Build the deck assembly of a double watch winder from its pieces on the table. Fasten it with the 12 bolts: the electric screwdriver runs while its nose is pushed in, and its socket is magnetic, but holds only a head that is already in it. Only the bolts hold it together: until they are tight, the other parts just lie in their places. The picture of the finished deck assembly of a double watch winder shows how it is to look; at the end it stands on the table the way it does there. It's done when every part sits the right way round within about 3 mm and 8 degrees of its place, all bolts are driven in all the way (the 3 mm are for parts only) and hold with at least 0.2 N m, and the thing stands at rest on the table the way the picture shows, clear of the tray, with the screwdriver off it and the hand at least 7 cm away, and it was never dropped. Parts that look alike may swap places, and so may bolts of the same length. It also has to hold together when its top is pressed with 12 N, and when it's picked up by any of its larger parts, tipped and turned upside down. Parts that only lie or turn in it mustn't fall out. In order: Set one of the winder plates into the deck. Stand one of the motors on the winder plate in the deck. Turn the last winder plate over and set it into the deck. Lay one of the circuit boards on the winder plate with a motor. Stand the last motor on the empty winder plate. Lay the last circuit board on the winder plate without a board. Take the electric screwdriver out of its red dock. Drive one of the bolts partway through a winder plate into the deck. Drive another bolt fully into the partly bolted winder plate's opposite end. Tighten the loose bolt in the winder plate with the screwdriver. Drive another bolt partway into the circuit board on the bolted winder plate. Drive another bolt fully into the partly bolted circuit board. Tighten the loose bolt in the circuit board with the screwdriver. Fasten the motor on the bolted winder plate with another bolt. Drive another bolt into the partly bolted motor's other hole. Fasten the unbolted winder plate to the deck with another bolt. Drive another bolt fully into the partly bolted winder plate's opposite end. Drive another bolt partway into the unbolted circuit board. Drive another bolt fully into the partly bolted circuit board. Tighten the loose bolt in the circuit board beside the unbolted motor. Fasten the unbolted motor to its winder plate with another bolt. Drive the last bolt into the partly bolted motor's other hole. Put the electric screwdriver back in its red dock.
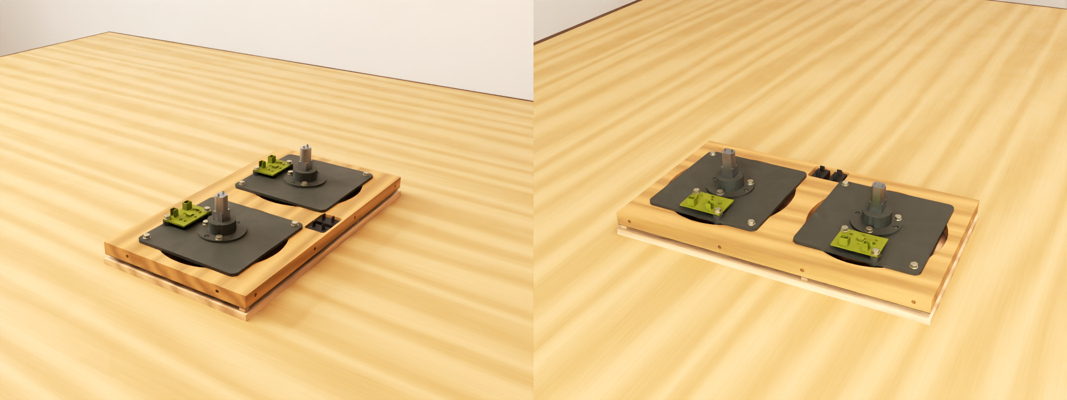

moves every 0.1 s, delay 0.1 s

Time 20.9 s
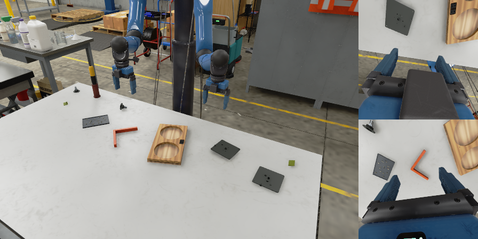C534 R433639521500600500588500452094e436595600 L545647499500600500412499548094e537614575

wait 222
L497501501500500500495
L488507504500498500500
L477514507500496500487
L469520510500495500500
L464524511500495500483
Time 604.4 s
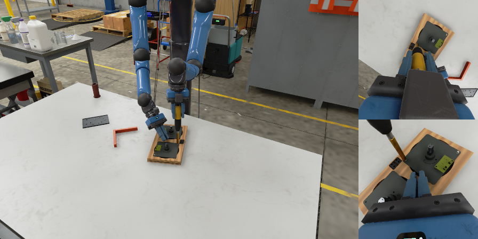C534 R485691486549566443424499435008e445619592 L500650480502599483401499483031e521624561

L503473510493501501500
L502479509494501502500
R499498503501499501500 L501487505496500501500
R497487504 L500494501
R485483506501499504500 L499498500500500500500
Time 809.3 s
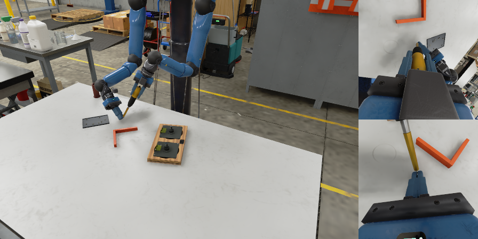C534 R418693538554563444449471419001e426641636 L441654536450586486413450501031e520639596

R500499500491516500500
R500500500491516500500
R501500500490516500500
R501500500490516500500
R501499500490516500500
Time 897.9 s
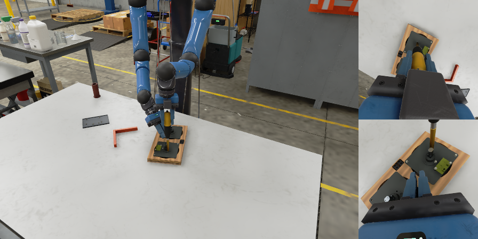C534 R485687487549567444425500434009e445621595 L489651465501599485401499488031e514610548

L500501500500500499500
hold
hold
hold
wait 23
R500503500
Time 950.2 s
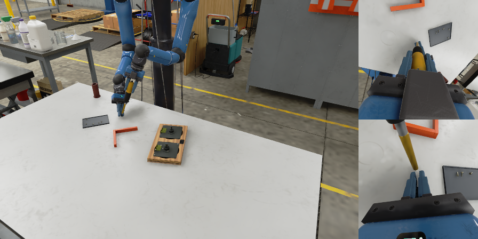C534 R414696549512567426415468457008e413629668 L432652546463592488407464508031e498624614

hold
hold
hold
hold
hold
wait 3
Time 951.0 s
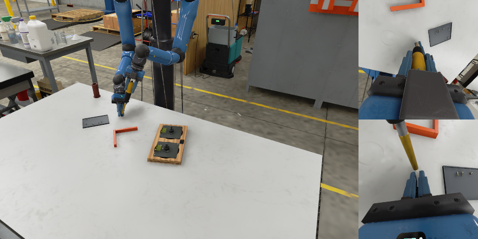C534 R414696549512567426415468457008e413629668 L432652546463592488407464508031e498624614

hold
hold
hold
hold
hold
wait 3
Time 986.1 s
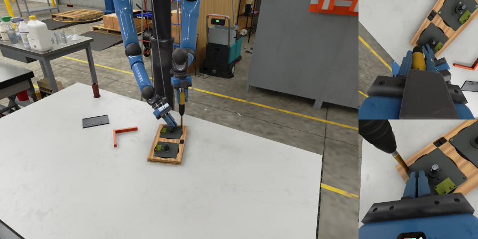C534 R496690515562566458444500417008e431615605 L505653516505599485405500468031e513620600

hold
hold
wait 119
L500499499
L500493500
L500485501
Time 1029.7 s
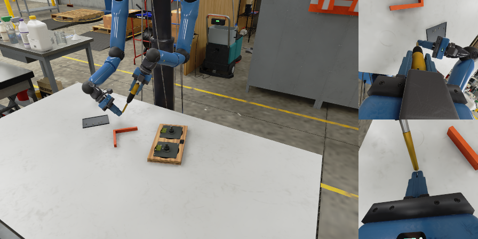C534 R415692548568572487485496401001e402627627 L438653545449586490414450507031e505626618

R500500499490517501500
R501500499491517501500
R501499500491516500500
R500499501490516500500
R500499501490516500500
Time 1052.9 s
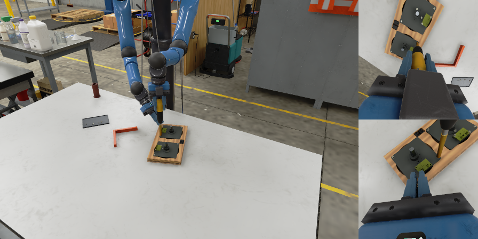C534 R477687516557567452436500423008e422623617 L478651495501599487401499484031e500603579

L500501500
L500502500
hold
hold
hold
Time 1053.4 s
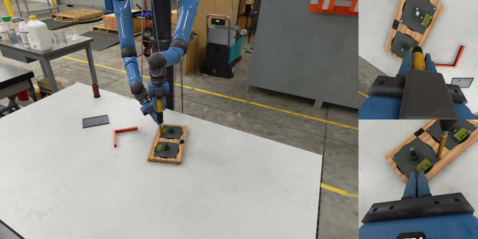C534 R477687517557567452436500423008e422623617 L478651495502599486401500484031e500602579

hold
hold
hold
hold
hold
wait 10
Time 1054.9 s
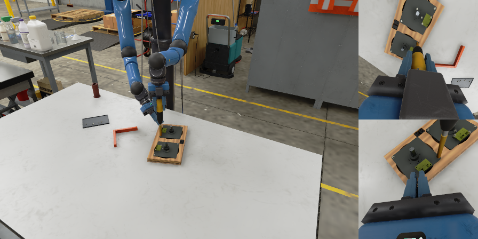C534 R477687516557567452436500423008e422623617 L478651495502599486401500484031e500602579

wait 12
R500501500
R500506500 L500502500
R500511501 L500503501
R500510500 L500504501
R500507499 L500505500
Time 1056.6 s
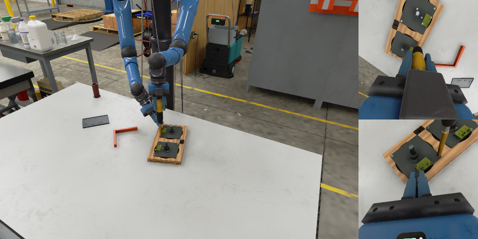C534 R477690517557567452436500423008e422623616 L478652495502599486401500484031e500603580

R500505499
R500505499 L501504500
hold
hold
hold
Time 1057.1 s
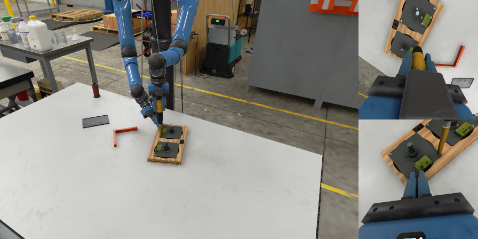C534 R477691516557566452436500423008e422622615 L478652495502599485401500484031e500603580

hold
hold
L500505500
L500504500
L500504500
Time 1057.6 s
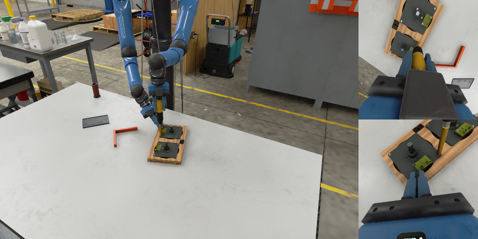C534 R477691516557566452436500423007e422622615 L478652495502599485401500484031e500603580

hold
hold
hold
L500505500
hold
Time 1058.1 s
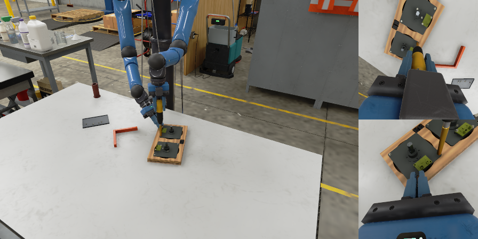C534 R477691516557566452436500423008e422622615 L478652495502599485401500484031e500603580

hold
hold
hold
hold
hold
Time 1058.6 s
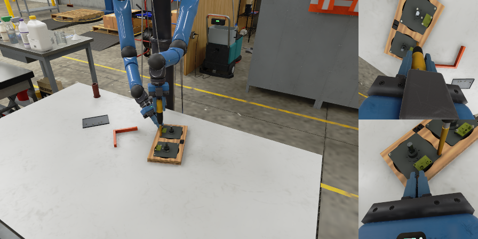C534 R477691516557566452436500423007e422622615 L478652495502599485401500483031e500603580

L500505500
hold
hold
hold
hold
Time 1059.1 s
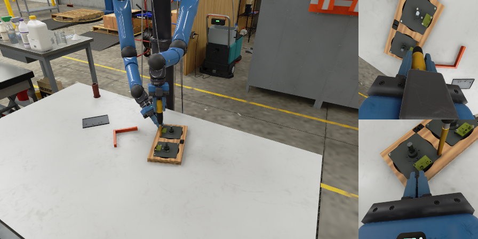C534 R477691516557566452436500423007e422622615 L478653495503599485401500483031e499603580

hold
hold
L500505500
hold
hold
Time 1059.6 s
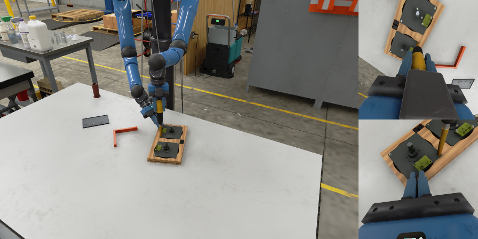C534 R477691516557566452436500423007e422622615 L478653495503599485401500483031e499603580

L500505501
hold
L500505500
hold
hold
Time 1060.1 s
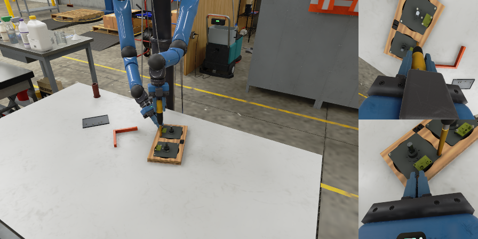C534 R477691516557566452436500423007e422622615 L478653495503599485401500483031e499603580

hold
hold
hold
hold
hold
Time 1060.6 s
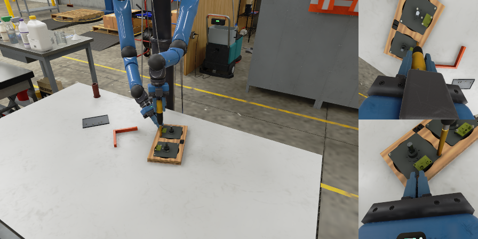C534 R477691516557566452436500423008e422622615 L478653495503599485401500483031e499603580

hold
hold
hold
L500505500501501500500
hold
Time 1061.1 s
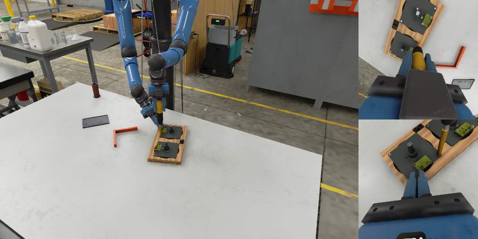C534 R477691516557566452436500423008e422622615 L478653495503599485401500483031e499603580

L500504500
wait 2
L500503500
L500501500
L500500500
L501500500
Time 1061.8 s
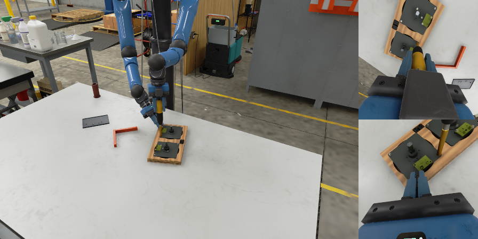C534 R477691516557566452436500423008e422622615 L478653495503599486401500484031e499603580

hold
L500500500
hold
hold
hold
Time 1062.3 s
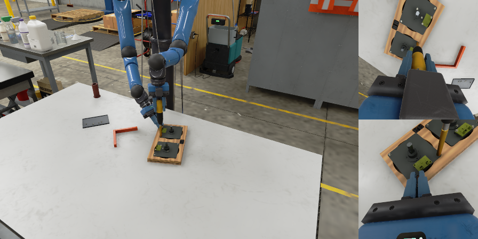C534 R477691516557566452436500423008e422622615 L478653495502599486401500484031e500603580

hold
hold
hold
hold
hold
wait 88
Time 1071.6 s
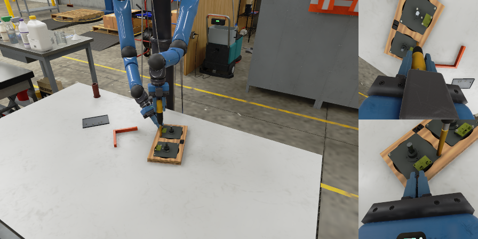C534 R477691516557566452436500423008e422622615 L478653495502599486401500484031e500603580

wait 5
L500496500
L500490500
L500479500
L500470499
L501471499
R500504502 L501478499
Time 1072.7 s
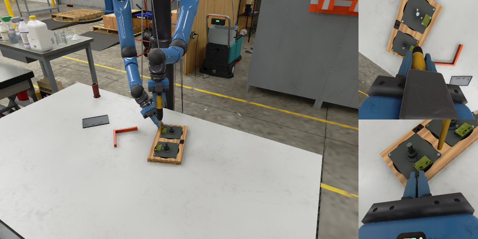C534 R477691516557566452436500423007e422622615 L478645495502599486401500484031e499602579

R501496502 L500487499
R500484501500499501500
R492479500496494505500 L500498500
R480484503492487511500
R469492505487480518500
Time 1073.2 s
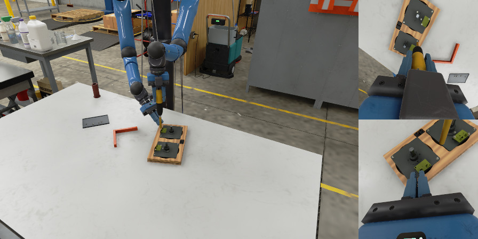C534 R476686516557567453439496421008e421624618 L478639494502599486401500484031e499600577

R461499505483474522500
R458504505483471524500 L500499501
R457504504483470524503
R457504505483468524500
R457504505484467524500
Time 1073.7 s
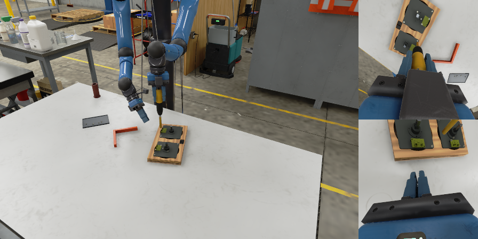C534 R452685519549577458500452412008e414626622 L478639495502599486401500484031e499600578

R457503505486467523500
R455503505487466522500
R455502506487465521500
R455502507488465520500
R456502506489464520500
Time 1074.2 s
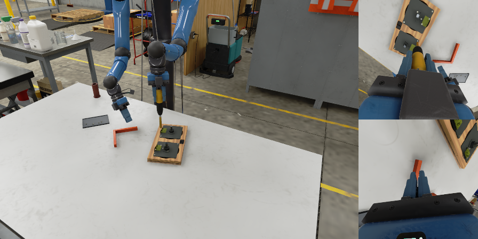C534 R430687522541584464564446445011e410625622 L478639495502599486401500484031e499600578

R456502505490463519500
R455503505491462517500
R454503506492461516500
R454503507492460515500
R454503506492460514500
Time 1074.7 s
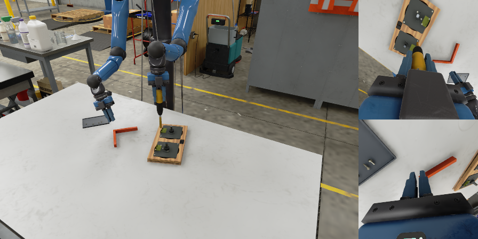C534 R403689525533591475594472522011e402623616 L478639495502599486401500484031e499600578

R454503506493460513500
R455502507494459511500
R456501507495460510500
R458500506495462508500
R467503504497471506500
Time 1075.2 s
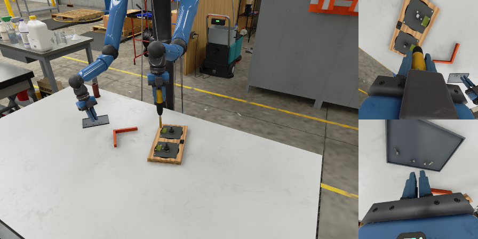C534 R378690528528595487554496584011e391616607 L478639495502599486401500484031e499600578

R480506502498483504500
R491505501499492502500
R497502501499497501500
hold
hold
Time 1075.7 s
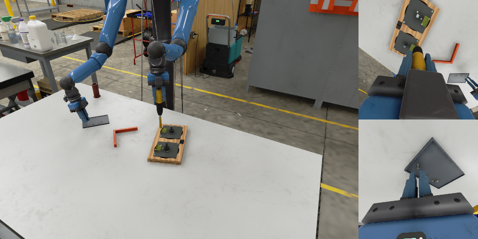C534 R370692529526596491533500594011e388613604 L478639495502599486401500484031e499600578

hold
hold
R500499500
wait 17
R501500500
R501503501500498500500
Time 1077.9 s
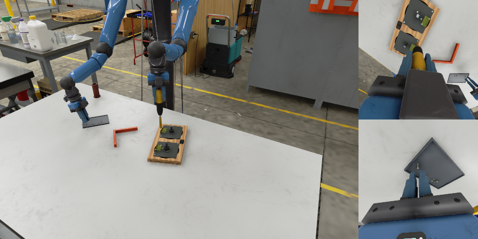C534 R370692529526596491533500594011e388613604 L478639495502599486401500484031e499600578

R501506502500497500500
R501507502500497500500
R501506501500497500500
R501505500
R501504500
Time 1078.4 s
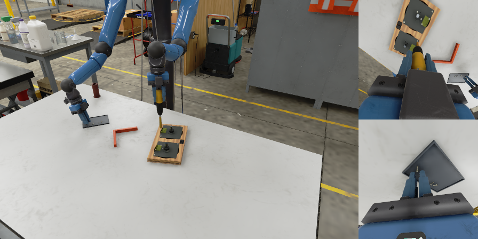C534 R370696530526596492528500596011e387612602 L478639495502599486401500484031e499600578

R500503501
R500502501
R500502501
hold
hold
